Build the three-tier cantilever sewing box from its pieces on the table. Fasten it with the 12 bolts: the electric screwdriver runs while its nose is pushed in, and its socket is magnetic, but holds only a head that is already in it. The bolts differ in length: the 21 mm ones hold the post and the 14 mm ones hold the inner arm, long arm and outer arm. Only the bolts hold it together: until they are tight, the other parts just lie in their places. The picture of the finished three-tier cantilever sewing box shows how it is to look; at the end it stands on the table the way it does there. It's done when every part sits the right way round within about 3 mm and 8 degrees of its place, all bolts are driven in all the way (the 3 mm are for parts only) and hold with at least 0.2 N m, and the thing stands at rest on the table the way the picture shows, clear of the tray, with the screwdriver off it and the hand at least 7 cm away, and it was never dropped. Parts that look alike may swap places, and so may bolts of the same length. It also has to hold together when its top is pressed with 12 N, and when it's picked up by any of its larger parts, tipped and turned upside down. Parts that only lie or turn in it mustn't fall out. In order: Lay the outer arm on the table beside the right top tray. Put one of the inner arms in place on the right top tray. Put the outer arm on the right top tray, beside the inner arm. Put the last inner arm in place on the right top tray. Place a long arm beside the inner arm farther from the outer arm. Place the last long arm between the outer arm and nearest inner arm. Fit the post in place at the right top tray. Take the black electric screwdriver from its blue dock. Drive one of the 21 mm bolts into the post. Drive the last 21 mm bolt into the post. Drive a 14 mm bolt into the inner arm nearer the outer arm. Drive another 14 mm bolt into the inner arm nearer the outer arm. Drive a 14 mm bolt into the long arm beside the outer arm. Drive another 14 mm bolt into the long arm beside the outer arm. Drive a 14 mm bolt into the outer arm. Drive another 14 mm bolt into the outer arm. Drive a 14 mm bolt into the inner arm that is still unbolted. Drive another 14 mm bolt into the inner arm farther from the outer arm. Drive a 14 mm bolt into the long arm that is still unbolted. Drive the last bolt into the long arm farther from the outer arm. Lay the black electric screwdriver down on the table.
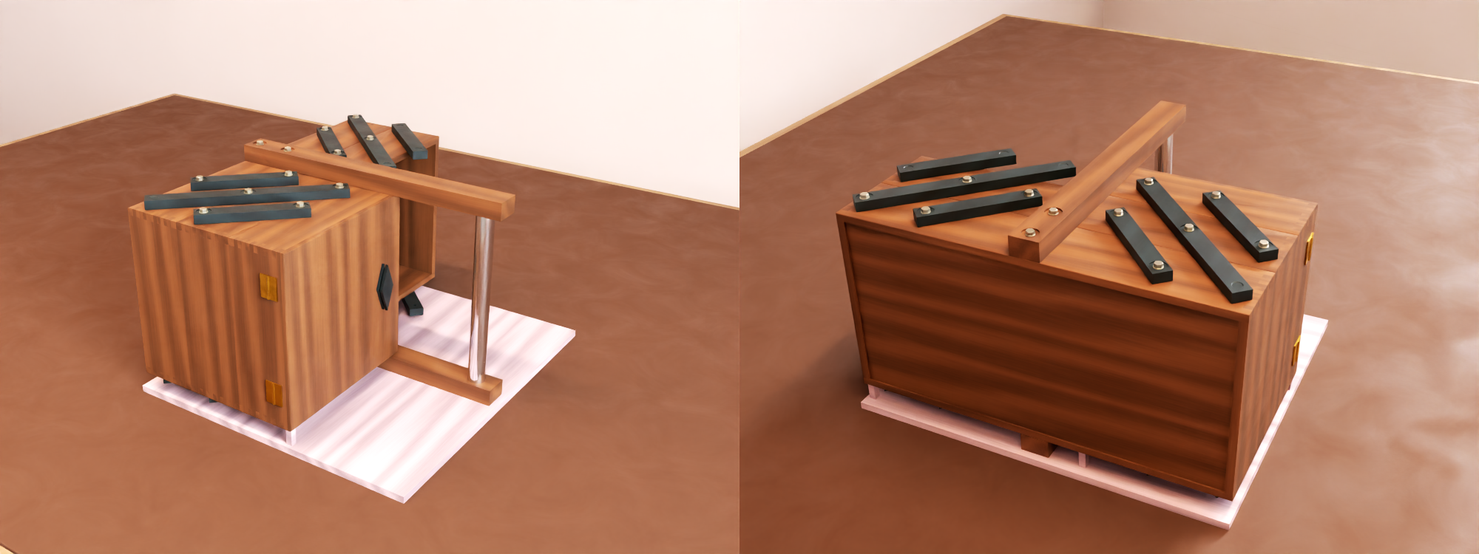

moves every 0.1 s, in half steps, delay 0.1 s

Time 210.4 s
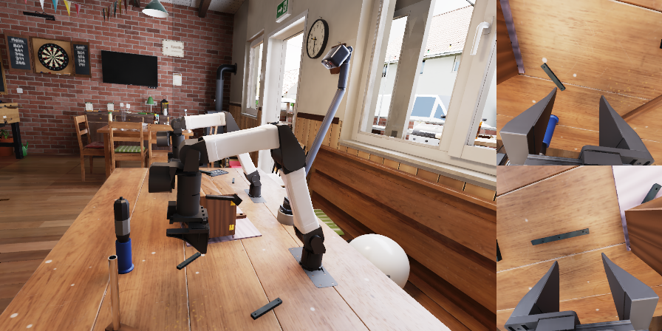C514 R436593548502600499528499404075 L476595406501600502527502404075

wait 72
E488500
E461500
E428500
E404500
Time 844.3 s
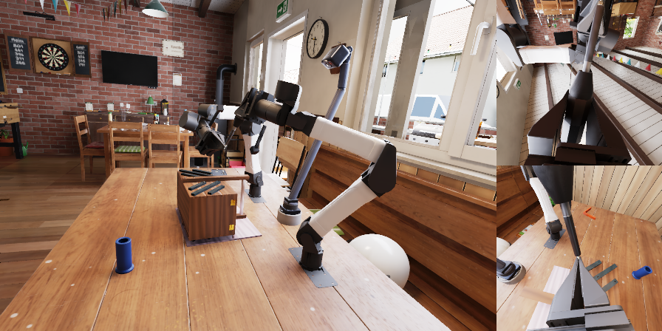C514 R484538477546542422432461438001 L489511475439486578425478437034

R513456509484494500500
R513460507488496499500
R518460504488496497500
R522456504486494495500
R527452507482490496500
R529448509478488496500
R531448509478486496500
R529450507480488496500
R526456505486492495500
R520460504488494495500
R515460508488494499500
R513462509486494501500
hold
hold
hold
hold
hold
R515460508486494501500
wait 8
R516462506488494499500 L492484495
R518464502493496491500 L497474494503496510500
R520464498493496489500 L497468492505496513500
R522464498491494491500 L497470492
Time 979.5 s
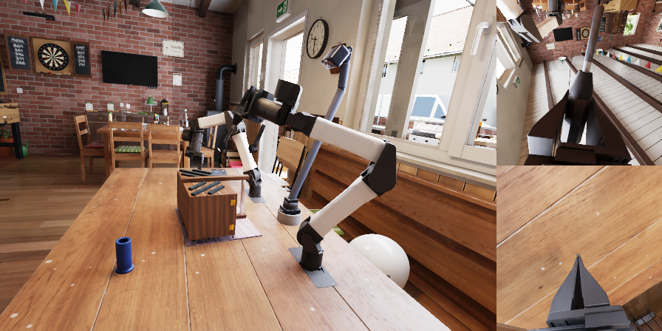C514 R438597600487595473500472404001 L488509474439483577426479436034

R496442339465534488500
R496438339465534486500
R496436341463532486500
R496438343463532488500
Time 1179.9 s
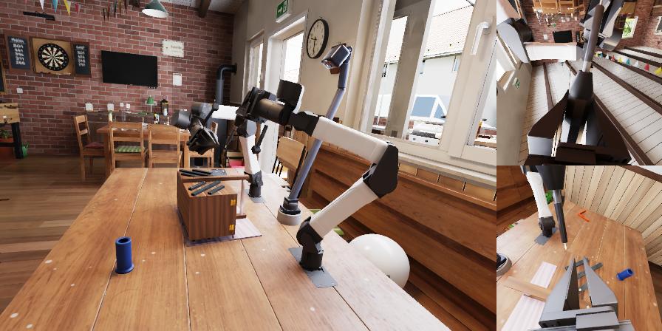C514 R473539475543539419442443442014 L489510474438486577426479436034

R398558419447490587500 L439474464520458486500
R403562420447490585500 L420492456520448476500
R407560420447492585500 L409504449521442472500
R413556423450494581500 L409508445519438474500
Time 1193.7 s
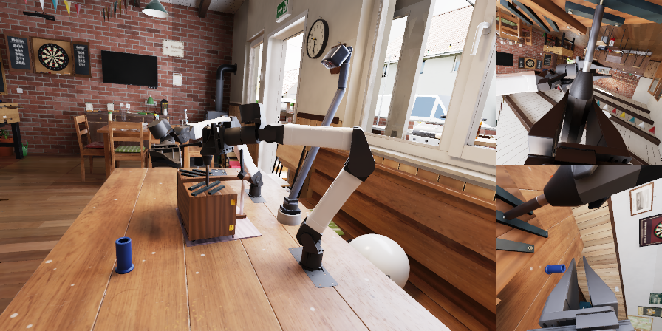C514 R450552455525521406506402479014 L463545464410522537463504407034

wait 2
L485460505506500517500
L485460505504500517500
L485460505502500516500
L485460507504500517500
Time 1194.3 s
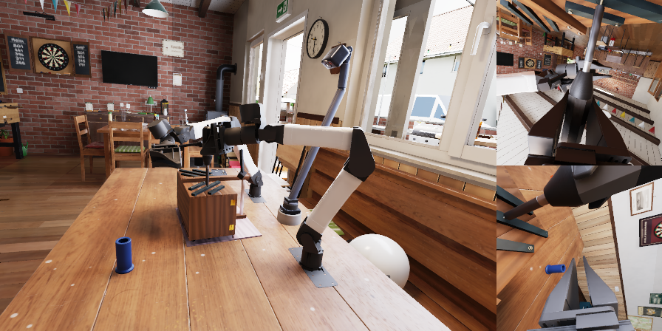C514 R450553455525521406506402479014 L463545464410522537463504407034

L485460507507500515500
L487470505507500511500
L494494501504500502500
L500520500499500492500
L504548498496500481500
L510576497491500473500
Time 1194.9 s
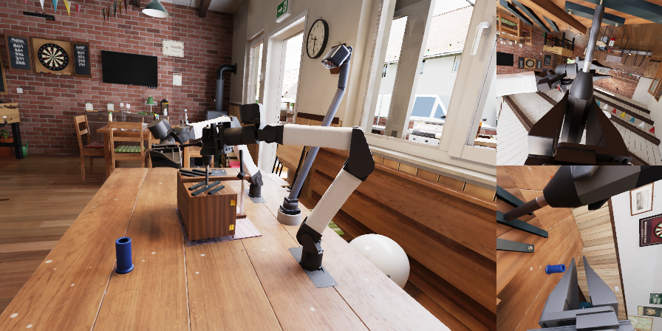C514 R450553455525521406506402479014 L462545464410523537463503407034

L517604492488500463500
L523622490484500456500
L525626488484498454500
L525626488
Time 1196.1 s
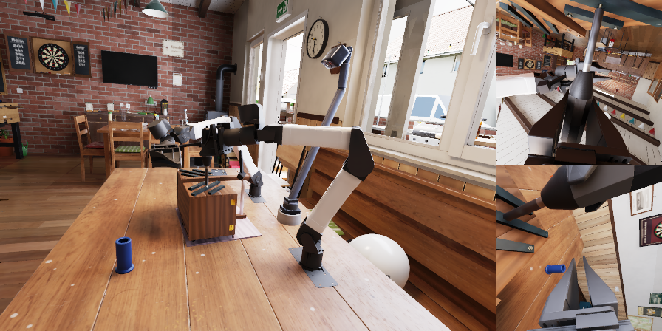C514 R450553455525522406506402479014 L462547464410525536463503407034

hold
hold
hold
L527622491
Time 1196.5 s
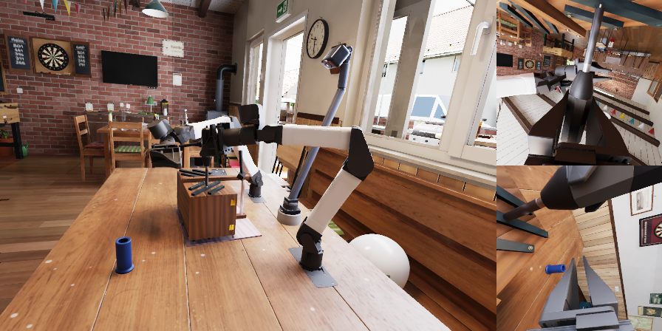C514 R450553455525522406506402479014 L462547464410525536464503407034

hold
L525620490
L523612492486500460500
L521608492488500463500
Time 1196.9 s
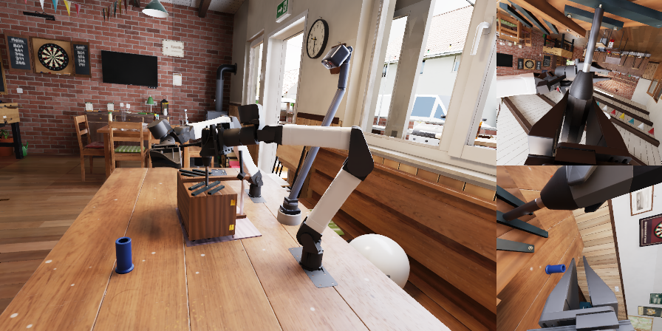C514 R450553455525522406506402479014 L462547464410525536464503407034

L521606492
hold
hold
hold
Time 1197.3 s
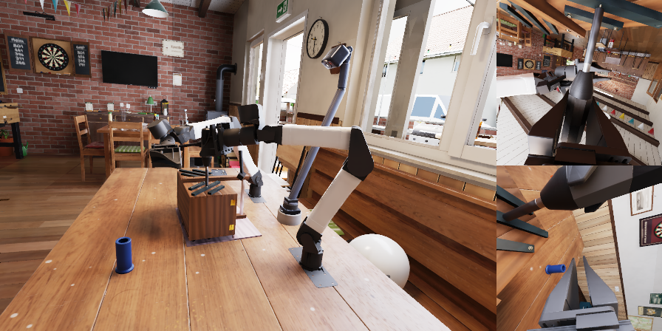C514 R450553455525522406506402479014 L462547464410525536464504407034

hold
hold
hold
hold
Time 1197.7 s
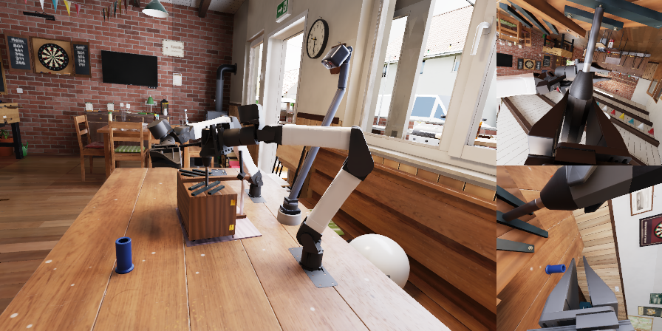C514 R450553455525522406506402479014 L462547464410525536464504407034

hold
hold
hold
hold
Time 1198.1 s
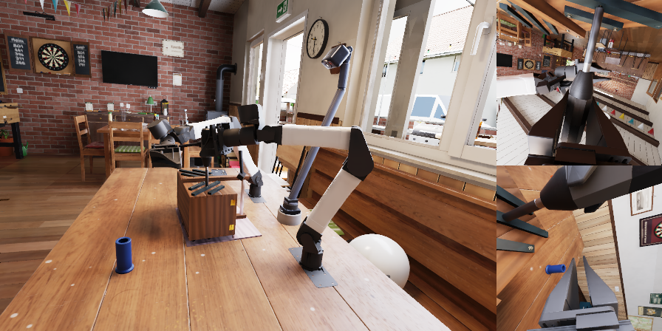C514 R450553455525522406506402479014 L462547464410525536464504407034

hold
hold
hold
hold
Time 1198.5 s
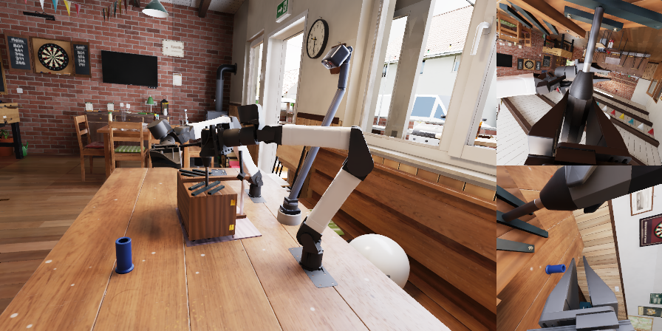C514 R450553455525522406506402479014 L462547464410525536464504407034

R488520503504504504508 L521608494
R477510526505510511500 L521616492488500461500
R459510552510516517500 L523622492488502459500
R438522578516524522500 L525628490486502456500
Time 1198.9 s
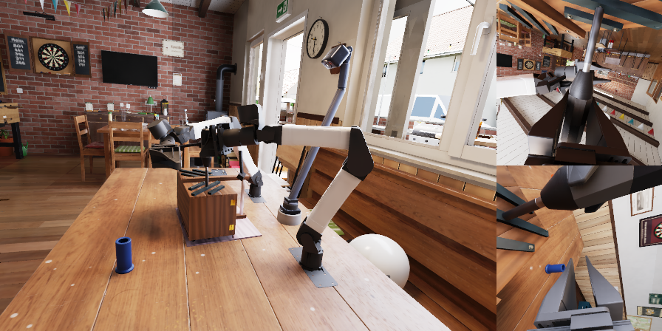C514 R448553456524522405508403479022 L462547464410525536464504407034

R419532606524530524500 L527630491484502454500
R413538626528534525500 L527630491
R418542637532532525500
R432548642534530523500
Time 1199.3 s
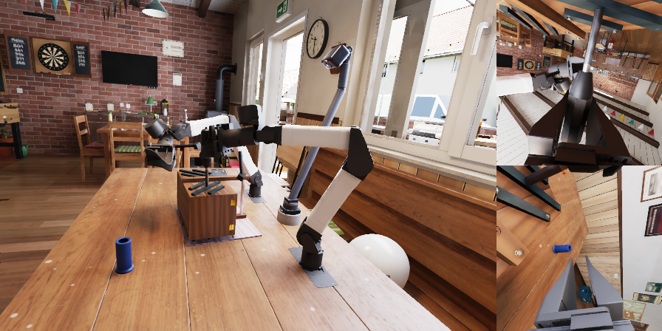C514 R435558470507532406513406469022 L462548464410526536464504407034

R441554645536526522500
R447558647538524520500 L529628491
R453558652540522518500
R460556655541520516500 L529630491
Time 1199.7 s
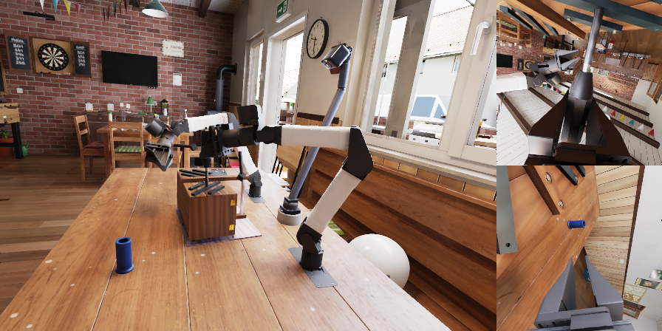C514 R424565489492545411515412454022 L462548464410526536463504407034

R466546659542518518500
R468532662542516520500 L527630491484500454500
R470522662542514522500
R476520662542512520500
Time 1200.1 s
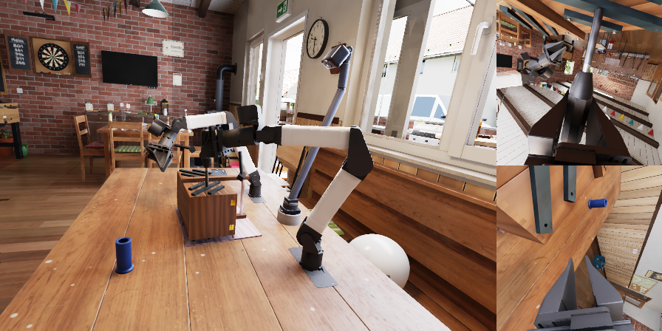C514 R417573510480558421514422439022 L462548464410526536464504407034

R479528665543510516500
R483546667543508508500 L529630491
R487556668544506504500
R495558668544504502500
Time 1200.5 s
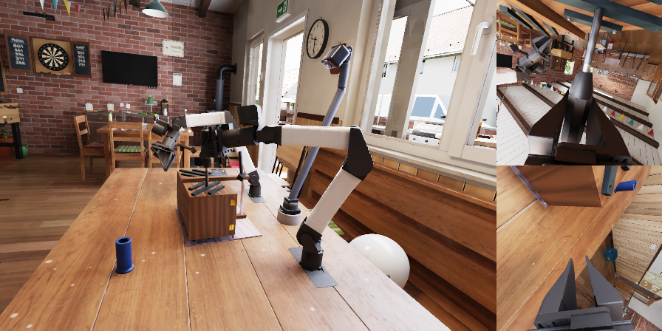C514 R413579532473570434511434426022 L462548464410526536464504407034

R503558667544500498500
R511558670543498496500 L529632491
R517558671543496494500
R521556673541494494500
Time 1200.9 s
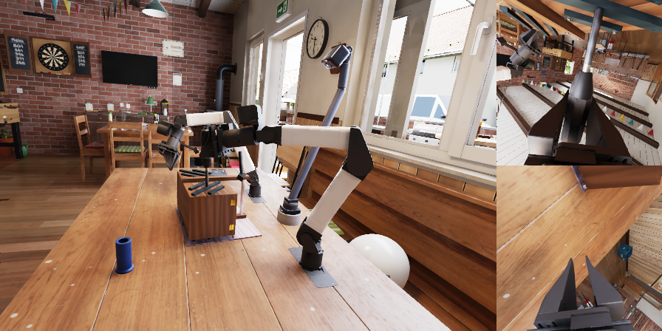C514 R413585554470580448509448415022 L462548464410526536464504407034

R527552672541494492500
R533548670539492492500
R537546669539490490500 L525616492486502460500
R542546667537488488500 L514580497493502473500
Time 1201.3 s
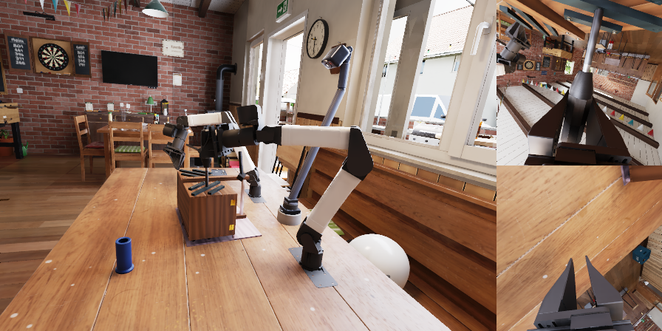C514 R416591577472588461507462408022 L462548464410526536464504407034

R544546667535488487500 L504540502497502488500
R546542667533486487500 L495500508504502502500
R550538666533486487500 L491478511505502509500
R552532666531486487500 L491478511505502509500
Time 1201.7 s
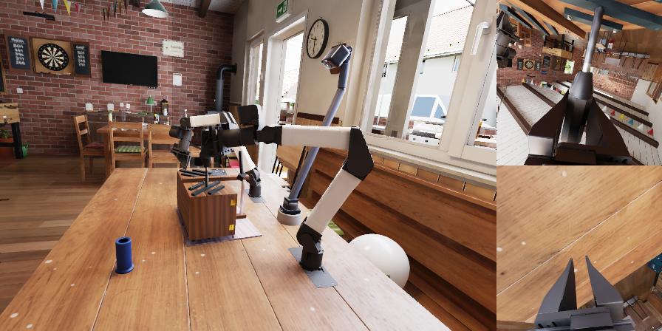C514 R422596600476593474507475404022 L462547464410525536464505407034

R552528664531484487500 L489480509505502509500
R554528662532484485500 L489482509
R554530664531484487500
R554532666531486487500
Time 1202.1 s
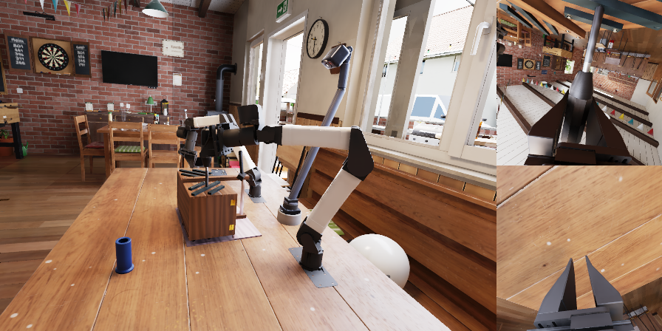C514 R428599622480597486509487401022 L462547464410524536464505407034

R556532668531486489500
R559528669531486489500
R564524667531488487500
R570522664531488487500
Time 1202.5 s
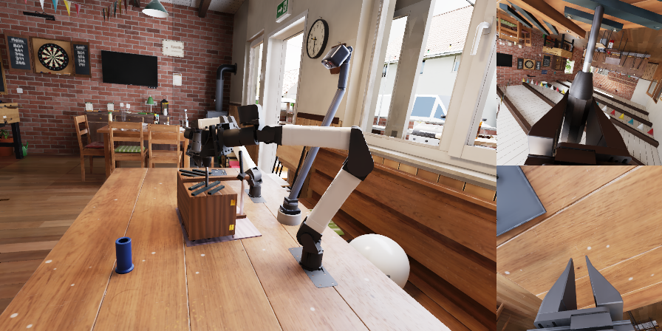C514 R437603643485599497511499401022 L462547464410524536464505407034

R572522660531488487500
R577524656531490487500
R578534641527492487500
R575548618521494486500
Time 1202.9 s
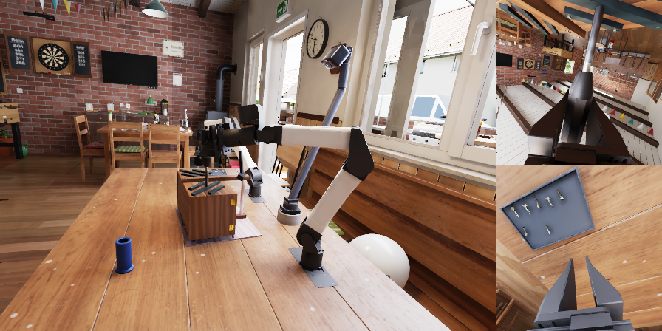C514 R448605662490599508512510401022 L462547464410524536464505407034

R561558589515496487500
R539566556
R523570526501496492500
R511568511
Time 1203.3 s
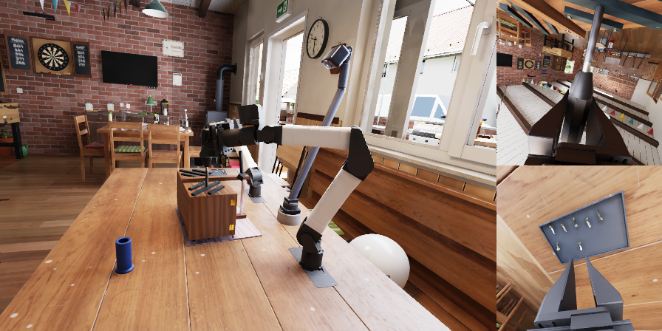C514 R455609673493599515512516402022 L462547464410524536464505407034

R503556506
R502544504498498496500
hold
hold
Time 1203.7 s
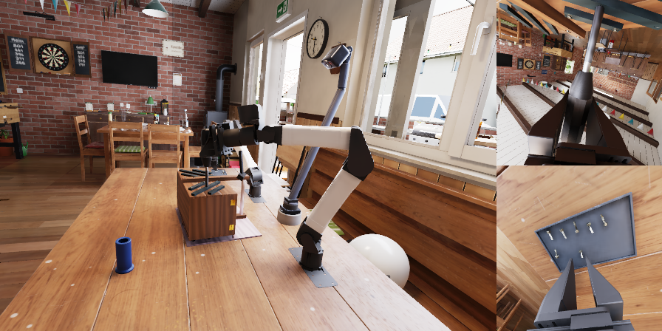C514 R455613673494599515513515402022 L462547464410524536464505407034

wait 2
L489474509505502511500
L493410507513500529500
L499336506521500552500
L504304504524500563500
L506288505525502569500
L508280503525502571500
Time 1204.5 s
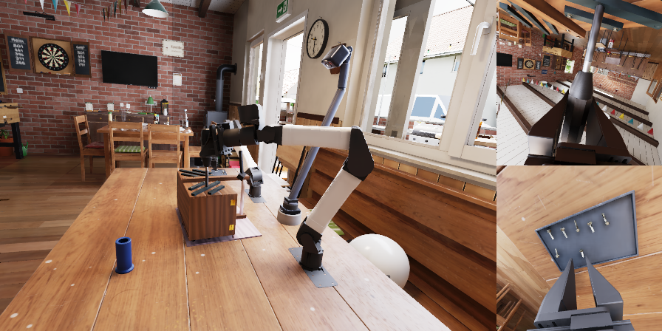C514 R455613673493599515513516402022 L462546464410523536464505407034

L508274503527502573500
L508274503
L508282503
hold
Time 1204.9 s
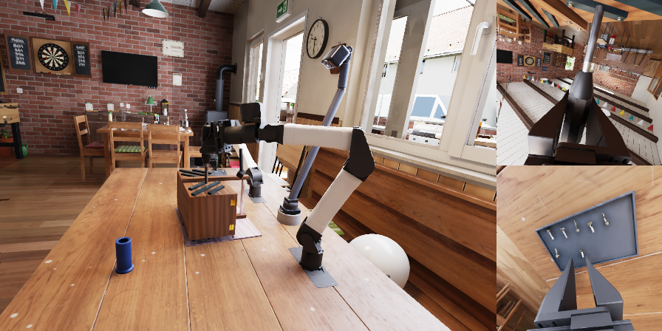C514 R455613673493599515513516402022 L462538464408514537464505407034

L510358501
L506412503509502529500
L502454504505502515500
L502464504503502510500
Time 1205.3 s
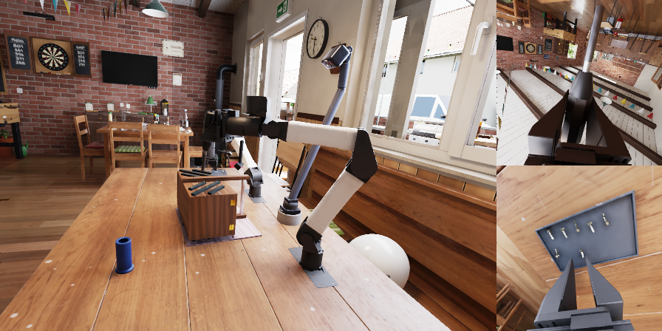C514 R455613673494599515513516402022 L462532464407507537463505407034

hold
hold
hold
hold
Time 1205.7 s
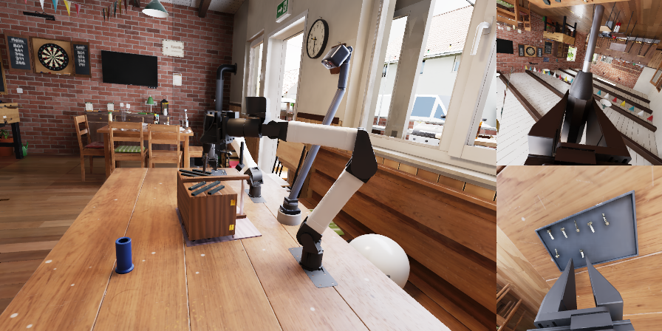C514 R455613673494599515513516402022 L463535464408511537463505407034

hold
hold
L495440506
hold
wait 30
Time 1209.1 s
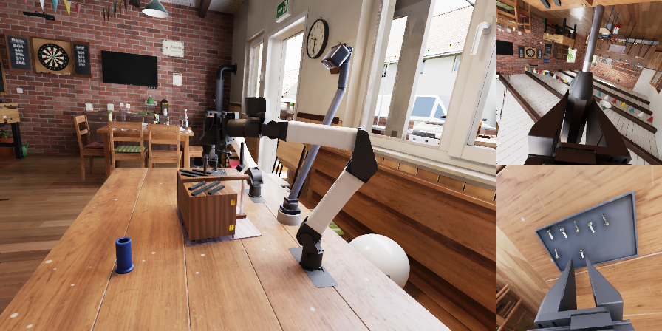C514 R455613673494599515513515402022 L463535464408512537463505407034

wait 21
R504526500498498496497
R500524498496500496500
R497518494496504498500
R495516491496506500500
R495516491496508500500
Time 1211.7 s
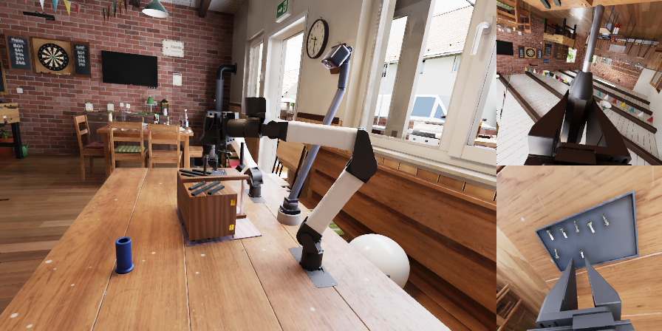C514 R455613673494599515513515402019 L463535464408512537463505407034

R495522491
R497528490494506497500
R497534492
R497536492492502495500
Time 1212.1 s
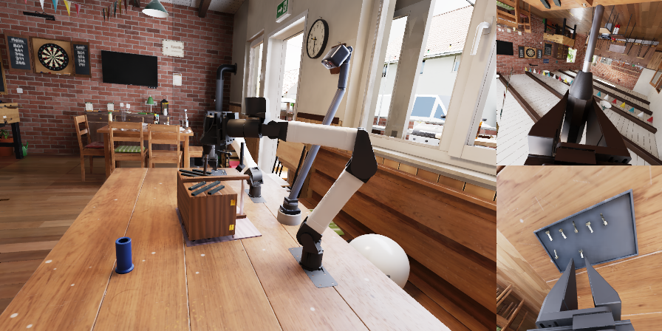C514 R455614673494599515510515402019 L463535464408512537463505407034

R497538490
R497538490492502495500
R497532490
R495526489494502497500
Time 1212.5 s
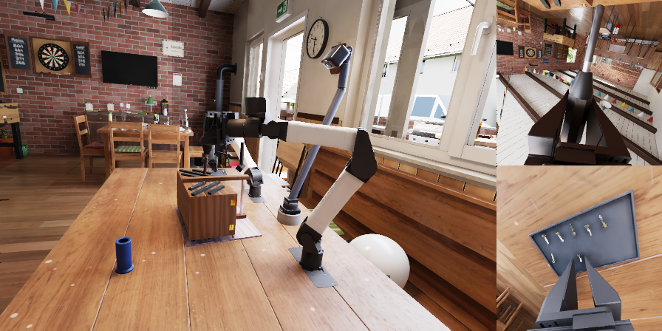C514 R455616672495599513510513401019 L463535464408512537463505407034

R495524491494502497488
hold
R495524491
hold
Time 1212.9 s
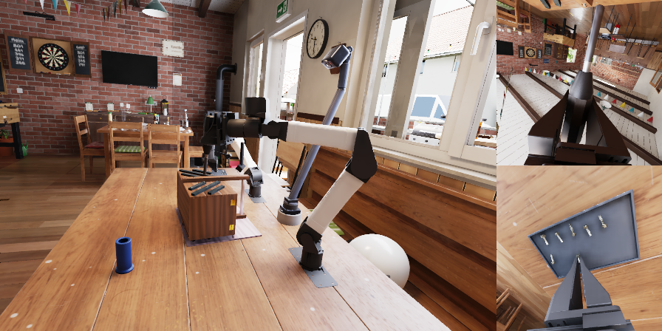C514 R455616672495599513510513401004 L463535464408512537463505407034

R495522491
hold
R495522491494500497495
hold
R495522493496500498500
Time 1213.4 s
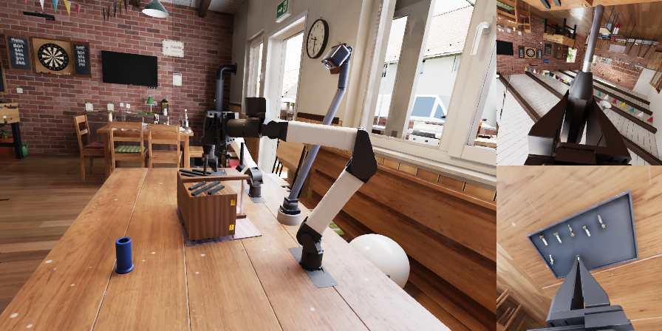C514 R455617672495599512510512401001 L463535464408512537463505407034

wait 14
R494520495
R494486495500502502500 L499420508508504523500
R494438495504504504500 L503394510505510527500
R482410482503508510500 L530358521505522535500
R464394462498512516500 L565320535505538549500
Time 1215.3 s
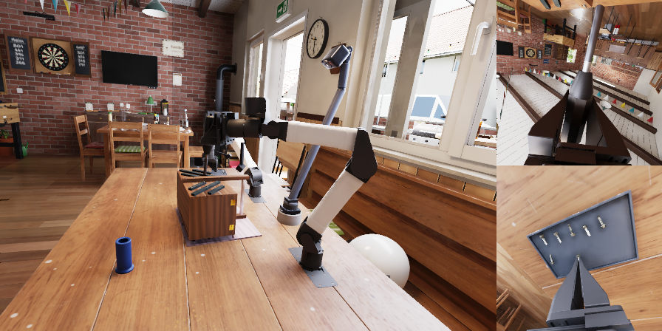C514 R455616671496599512510512401001 L463535464408513537463505407034

R443398432494514520500 L594304546506552563500
R426416394486516521500 L614312548503560571500
R415434365480518520500 L630324545500562576500
R410448350476518520500 L631336541500560578500
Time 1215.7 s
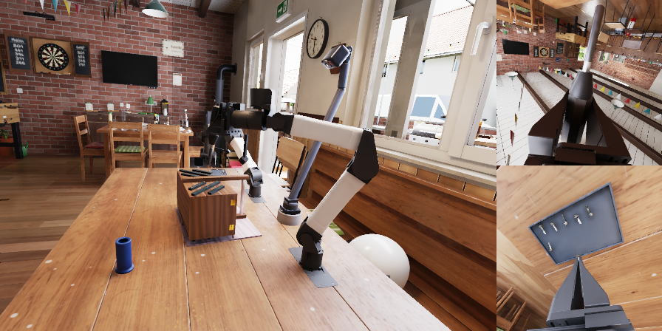C514 R449606665490599510505511401001 L471523468415503553447500415034

R413458347474520520500 L617356534499552574500
R419462345472522517500 L600378526499544568500
R427464346470524515500 L581402518498534560500
R431462346470524515500 L563416512499524552500
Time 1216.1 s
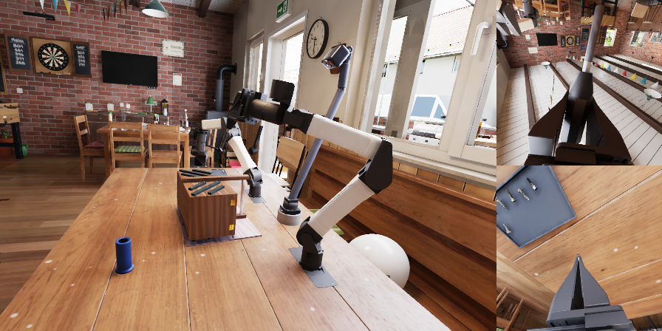C514 R436602646483599501500501400001 L485511472430487570431486429034

R433458347470524515500 L550424507501516546500
R437454349470524515500 L540424500504510543500
R441452347470522515500 L534426497
R449450342469522513500
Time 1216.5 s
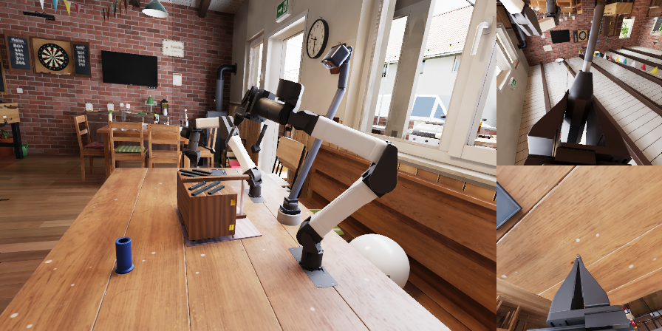C514 R426600627477597491494490401001 L489509474437484576427480435034

R458450339467522511500
R462450337465522509500
R468448338465522507500
R472450338463520506500
